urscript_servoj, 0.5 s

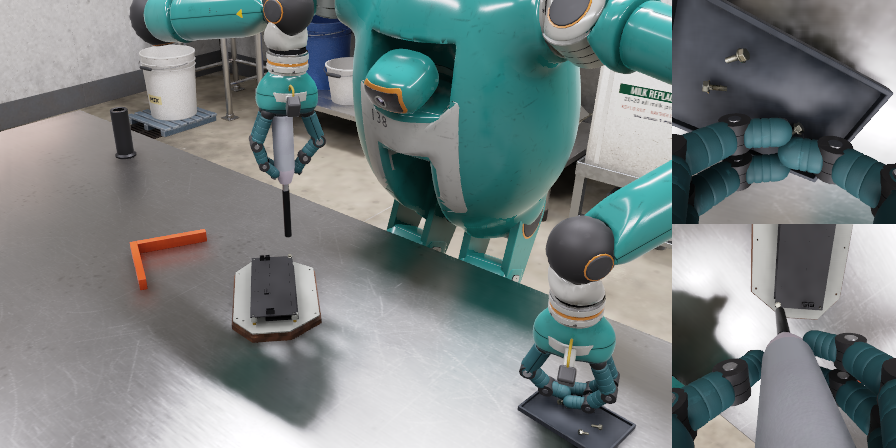R joints 89 45 -61 125 86 -101 132, 352 -67 191, 5 -3 -100, 82 -57 6, 18, tips 0 -17 143, 12 19 145, -12 16 145. L joints 50 87 -62 108 -95 71 -39, 348 415 8, -16 1 -99, 29 -96 -6, 0, tips 0 6 128, 12 -4 130, -12 -4 130. Torso joints 458. Base. Camera 1029 642 608, -66 -59 -47, -66 75 -1
servoj([1.5511, 0.7851, -1.0570, 2.1836, 1.5070, -1.7632, 2.3082]) # right
rq_move(218) # right
set_thumb([0.000, -0.017, 0.143]) # right
set_index([0.012, 0.019, 0.145]) # right
set_middle([-0.012, 0.016, 0.145]) # right
servoj([0.8721, 1.5115, -1.0854, 1.8776, -1.6528, 1.2345, -0.6836]) # left
rq_move(255) # left
set_thumb([0.000, 0.006, 0.128]) # left
set_index([0.012, -0.004, 0.130]) # left
set_middle([-0.012, -0.004, 0.130]) # left
set_torso([0.458])
set_base([0.000, 0.000, 0.0000])

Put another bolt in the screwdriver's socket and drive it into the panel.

servoj([1.5520, 0.7853, -1.0559, 2.1838, 1.5085, -1.7638, 2.3086]) # right
rq_move(248) # right
set_thumb([0.000, 0.009, 0.129]) # right
set_index([0.012, -0.007, 0.134]) # right
set_middle([-0.012, -0.003, 0.137]) # right
servoj([0.8680, 1.5023, -1.0887, 1.8694, -1.6593, 1.2300, -0.6842]) # left
set_thumb([0.000, 0.004, 0.127]) # left
set_index([0.012, -0.003, 0.130]) # left
set_middle([-0.012, -0.002, 0.128]) # left
